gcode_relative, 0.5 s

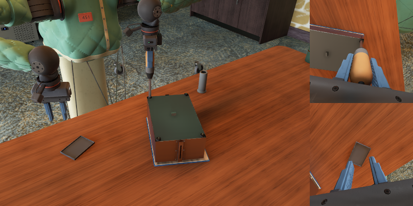R 659 -378 210, -1 1 -100, -47 -88 -1, 34. L 622 18 287, -1 -1 -100, -87 50 0, 35. Camera 1476 -539 791, -68 46 -57, 56 83 0

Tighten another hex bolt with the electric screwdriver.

T1 G91 G1 X0.0 Y-0.1 Z0.1
T2 G91 G1 X34.7 Y-21.2 Z39.4 A0.0 B0.0 C0.0 S25.3
